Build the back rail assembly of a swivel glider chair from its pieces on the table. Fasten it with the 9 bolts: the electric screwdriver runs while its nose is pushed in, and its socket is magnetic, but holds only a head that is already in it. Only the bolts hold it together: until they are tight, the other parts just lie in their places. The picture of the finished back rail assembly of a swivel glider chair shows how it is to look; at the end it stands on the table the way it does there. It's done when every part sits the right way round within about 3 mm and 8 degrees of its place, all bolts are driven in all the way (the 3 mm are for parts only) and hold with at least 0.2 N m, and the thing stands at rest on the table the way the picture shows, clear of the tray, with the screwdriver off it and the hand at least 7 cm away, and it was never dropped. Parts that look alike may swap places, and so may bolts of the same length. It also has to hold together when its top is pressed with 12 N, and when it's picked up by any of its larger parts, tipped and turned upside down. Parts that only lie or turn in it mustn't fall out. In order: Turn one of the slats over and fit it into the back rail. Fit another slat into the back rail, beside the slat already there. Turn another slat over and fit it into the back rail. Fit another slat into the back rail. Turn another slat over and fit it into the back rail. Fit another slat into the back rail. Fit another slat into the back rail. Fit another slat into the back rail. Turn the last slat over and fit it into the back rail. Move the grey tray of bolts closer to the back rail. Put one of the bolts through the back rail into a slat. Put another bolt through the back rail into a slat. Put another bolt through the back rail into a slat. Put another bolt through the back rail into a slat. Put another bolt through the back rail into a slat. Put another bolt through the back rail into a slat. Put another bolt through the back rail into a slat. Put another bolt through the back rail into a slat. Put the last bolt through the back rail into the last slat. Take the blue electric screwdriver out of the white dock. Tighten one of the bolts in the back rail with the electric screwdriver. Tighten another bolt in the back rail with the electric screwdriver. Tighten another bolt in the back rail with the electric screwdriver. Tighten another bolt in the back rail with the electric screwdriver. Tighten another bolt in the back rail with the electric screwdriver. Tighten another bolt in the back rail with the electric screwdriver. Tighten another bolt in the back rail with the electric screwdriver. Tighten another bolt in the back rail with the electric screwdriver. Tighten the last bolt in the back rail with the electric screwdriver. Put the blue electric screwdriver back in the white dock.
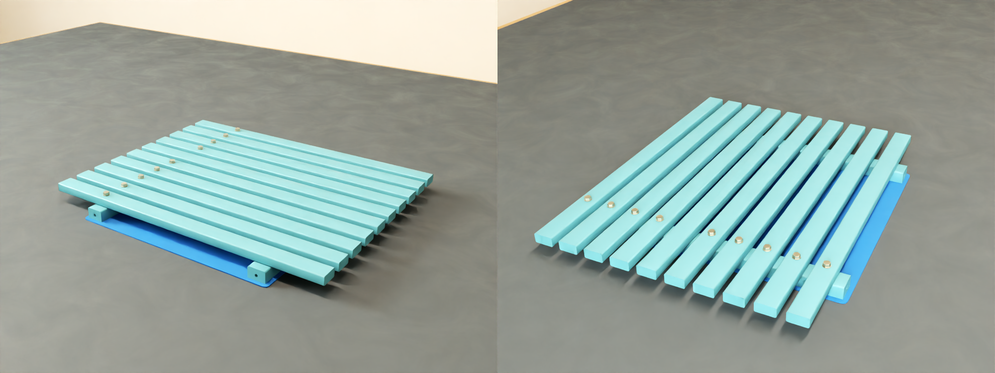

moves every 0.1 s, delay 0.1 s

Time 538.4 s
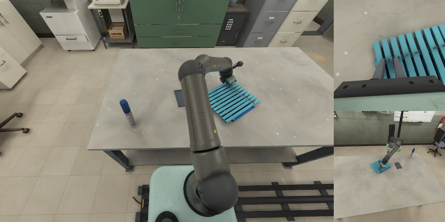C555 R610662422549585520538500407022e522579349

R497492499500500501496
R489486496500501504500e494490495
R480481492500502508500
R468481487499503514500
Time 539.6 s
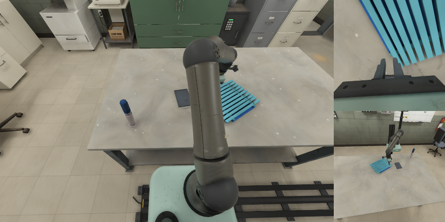C555 R567650404484598511514513402018e523554334

R450508479494506525500
R451512479493506524500e507501501
R452515480493506524500
R459518483493505521500
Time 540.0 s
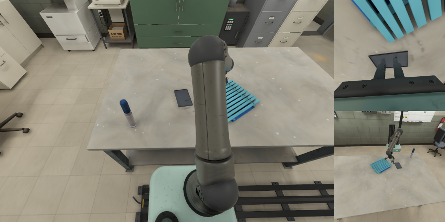C555 R545654396451587506501508400018e526551333

R470519488495503516500
R482518493497502509500
R493512498498501504500
R498506500
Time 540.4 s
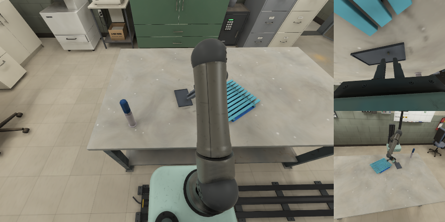C555 R533661391435576504495501400018e529554336

hold
hold
hold
hold
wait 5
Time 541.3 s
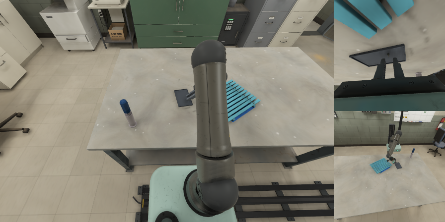C555 R533662391435576503495500400018e530556337

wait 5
R500501500500500500495
R500503500
R500505501
R500505501
R499505501
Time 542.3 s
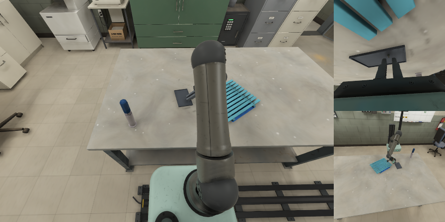C555 R533663392435576503495500400013e530556338

R499504500
R500504500
R500503500
R499503500
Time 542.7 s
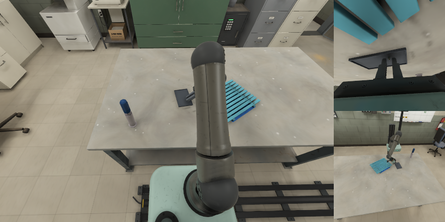C555 R533665392435576503495500400013e530558338

R499502500
R500502500
R500502500
R500502500
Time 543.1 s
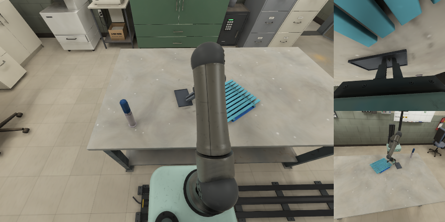C555 R533666392435576503495500400013e530558339

R500503500
R500500500
hold
hold
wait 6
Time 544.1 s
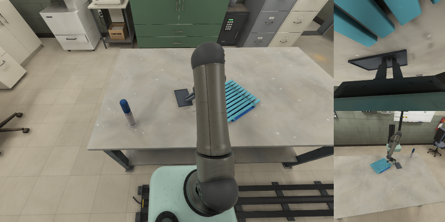C555 R533666392435576503495500400013e530558339

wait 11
R500500500500500500487
hold
hold
hold
hold
hold
hold
R500496500
R501491501
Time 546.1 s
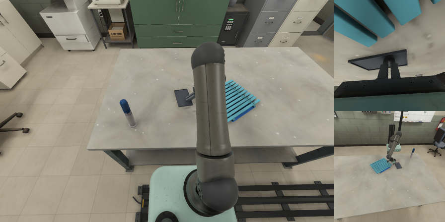C555 R533666392435576503495500400006e530558339

R508485504502499495500
R518480509504498490500
R529479514506497483500
R538481519507496478500
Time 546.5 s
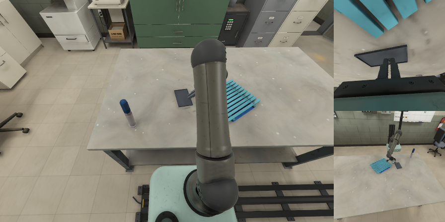C555 R537660394441580505497504400006e529554336

R544483523507495474500
R549487524507495473500e484502499
R550490524507494473500
R550492524506494472500
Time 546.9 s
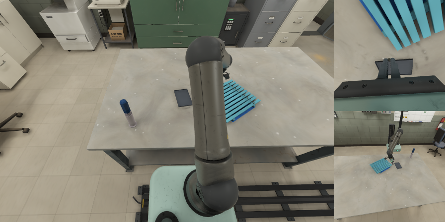C555 R555653403472596511507513401006e524552333

R550495524505494472500
R550499524505494472500
R551501525505494472500e484527515
R550502526504494471500
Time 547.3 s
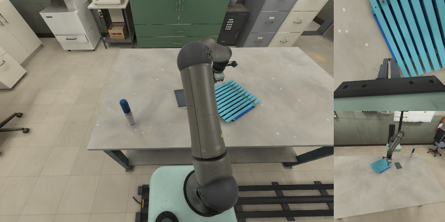C555 R577650413511598518522515404006e519557337

R550507526502495471500
R549511524502495472500
R540516519502496477500
R528518514501497483500
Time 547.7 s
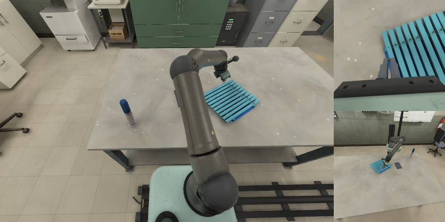C555 R599653424548584523535506406006e514574345

R516516508501498490500
R506512502
R501506499500500499500
hold
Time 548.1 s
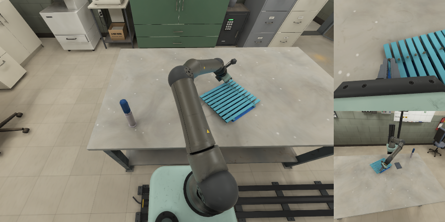C555 R607659428561575526538501408006e513585349

hold
R500500500
hold
hold
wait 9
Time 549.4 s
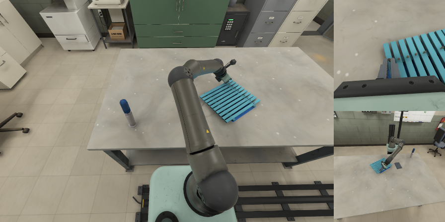C555 R607660428561575525538501407006e513586349

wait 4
R500501500
R499503500499500499500
R499503500
R499503500
R500502498
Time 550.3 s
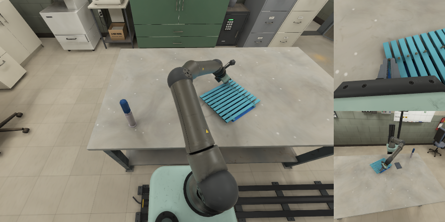C555 R607661427562575525538499407006e512587350

R501501498
hold
R501501502
R501501501
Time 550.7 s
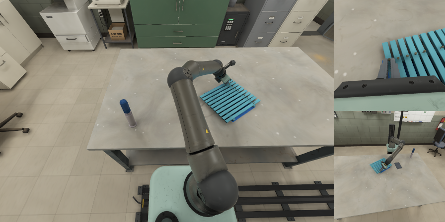C555 R607661427562575525538500407006e512587350

R501501499
hold
R499501500
R499501501
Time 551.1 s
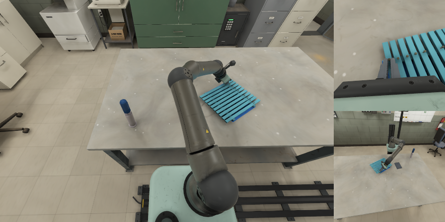C555 R608661427562575525538500407006e513587350

hold
hold
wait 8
R500499500
R500498500
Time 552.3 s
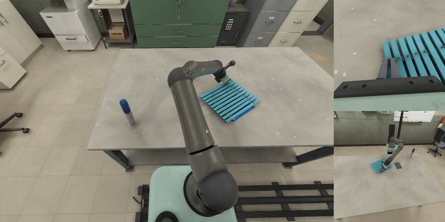C555 R607662427562575525538500407006e513587350

hold
R500500500
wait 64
R500500500500500500516
hold
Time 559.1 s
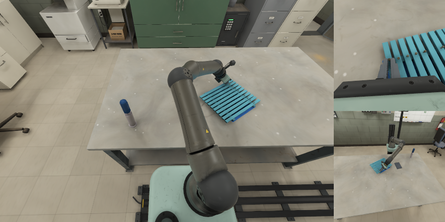C555 R607661427562575525538500407006e513587350

hold
hold
R500499500
R498495499
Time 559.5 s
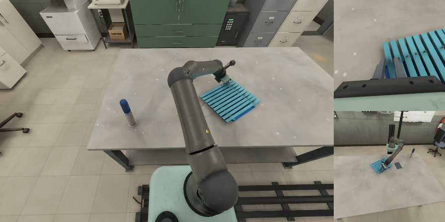C555 R607661427562575525538500407022e513587350

R494489497500500500540
R487483494499500501540
R478479490499500502538
R469477485499499502500
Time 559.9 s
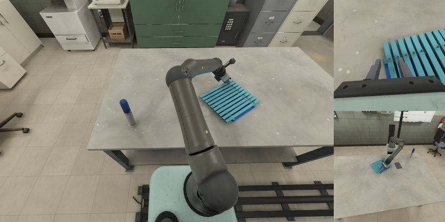C555 R604657426561575524538499407058e510583348

R462478480498499503500
R460479479498499503500
R459480478498499503500e470479474
R458481478498499503500
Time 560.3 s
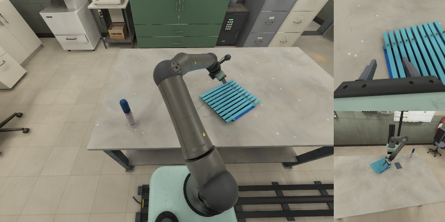C555 R589647418558578524540499408066e499572338

R458482478498500503500
R459483478498500504500
R458484479497499504500
R457484479497499503500
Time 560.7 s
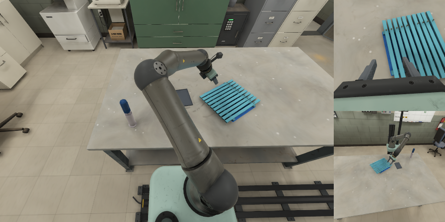C555 R568638407552582523541499409066e485561322

R456483478498499503500
R456483477498499503500e479488465
R456484477498499503500
R456485477498499503500
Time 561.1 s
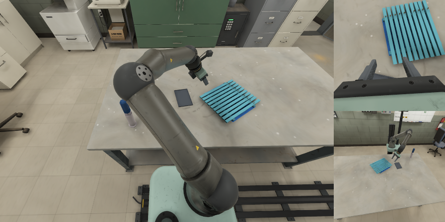C555 R551632399549585522543498410066e477556311

R459485477498499504500
R458486478498499504500
R457486478498499503500e488494468
R456486477498499503500
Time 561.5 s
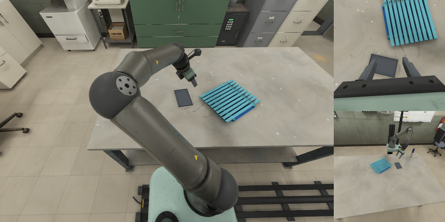C555 R532625389544588521545499411066e472551295

R456487477498499503500
R457488477498499503500
R456489477498499504500
R456488477498499504500e496498471
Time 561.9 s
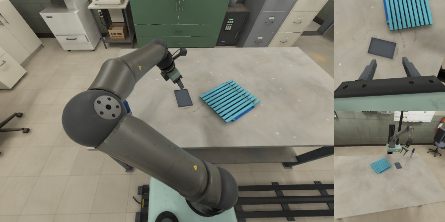C555 R512619379539590519547498412066e468549281

R456489477498498503500
R456490477498498503500
R456490477498499504500
R455490476498499504500
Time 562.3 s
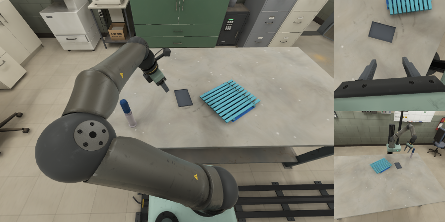C555 R493614369534592518549499413066e466548268

R454490476498499504500
R455490477498499503500e497503481
R456492477498498503500
R455493477498498504500
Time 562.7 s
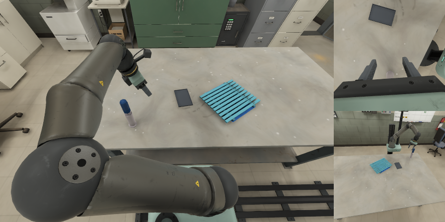C555 R473610358529594516551499414066e466548259

R456494478498499504500
R455495479498499503500
R459499481499499503500e495507491
R469505485499499503500
